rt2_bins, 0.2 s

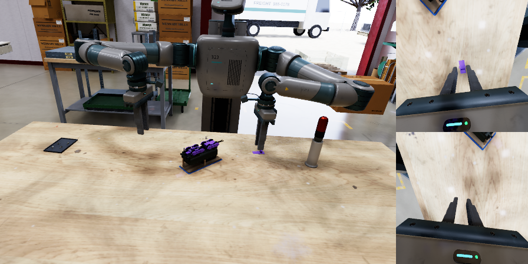R 500 -326 104, -7 3 -100, 96 -28 -8, 27. L 449 146 40, 0 1 -100, -99 -12 0, 29. Base. Camera 1369 -67 527, -90 -4 -44, -7 100 4

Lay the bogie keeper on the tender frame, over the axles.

0 126 93 123 125 130 91 201 128 128 128 128 128 128 198 128 128 128
